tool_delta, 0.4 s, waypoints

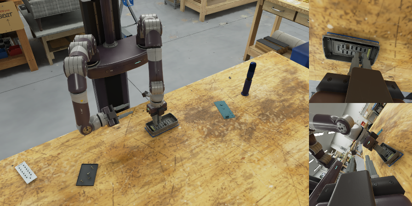R -132 838 943, 85 0 53, 37 71 -59, 30. L 8 954 976, 0 100 0, -84 0 -54, 13. Base. Camera 1767, 0 65 76, 100 0 0

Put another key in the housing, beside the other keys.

R500500500500500500500 L500498519499501501487
